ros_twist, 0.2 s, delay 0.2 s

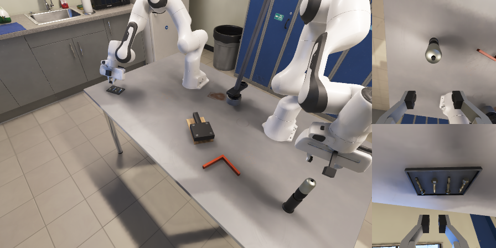R 546 -692 71, 44 16 -88, -36 93 -1, 14. L 405 603 282, 0 0 -100, 25 -97 0, 56. Camera 1023 556 841, -51 -51 -69, -72 69 2

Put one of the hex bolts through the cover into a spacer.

right_twist: {linear: {x: -0.029, y: -0.011, z: -0.085}, angular: {x: 0.00, y: 0.00, z: -0.06}}
right_gripper: {position: 0.014}
left_twist: {linear: {x: 0.000, y: 0.000, z: 0.000}, angular: {x: 0.00, y: 0.00, z: 0.00}}
left_gripper: {position: 0.056}
